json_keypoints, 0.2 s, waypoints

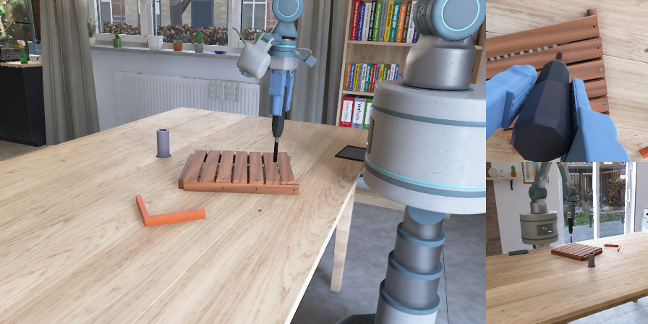R 391 147 205, 3 1 -100, 9 100 1, 29. Base. Camera 65 1122 405, 37 -87 -32, -92 -40 3
{"arm": {"points": [386.8, 145.5, 324.7, 388.6, 122.1, 204.5, 393.2, 170.9, 205.1]}, "base": [0.0, 0.0, 0.000]}

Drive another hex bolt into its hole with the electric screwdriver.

{"arm": {"points": [388.0, 145.0, 324.5, 390.1, 135.3, 204.5, 392.0, 155.2, 204.6]}, "base": [0.0, -0.8, 0.000]}
